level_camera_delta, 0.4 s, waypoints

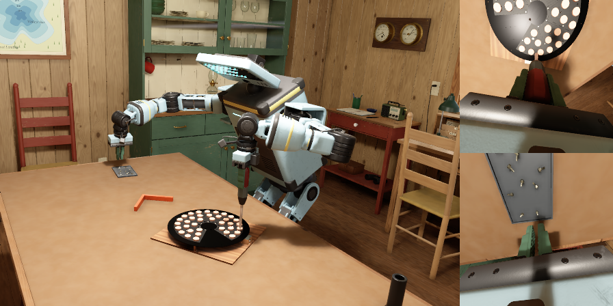R -519 657 2002, -10 98 17, -84 1 -54, 8. L 77 506 1330, 0 100 1, 45 -1 89, 32. Base. Camera 719, 2 29 96, 100 -6 0

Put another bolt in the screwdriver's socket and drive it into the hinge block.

R488528511504500505501 L500498500500500500468 B500500500
